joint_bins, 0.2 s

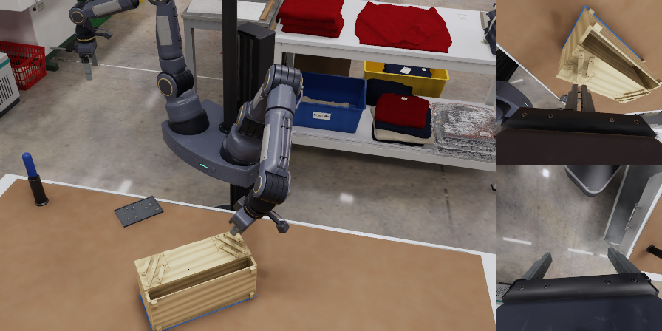R joints 81 -11 28 102 -7 72 -7, 234 -488 312, 0 0 -100, 70 71 0, 110. L joints 37 26 -3 78 10 77 -128, 431 447 218, 8 -45 -89, 99 9 5, 6. Torso joints 507. Base. Camera 1133 1082 1186, -60 -51 -62, -66 75 2

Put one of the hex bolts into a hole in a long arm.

128 128 128 128 128 128 128 255 145 149 129 100 139 148 113 1 128 128 128 128
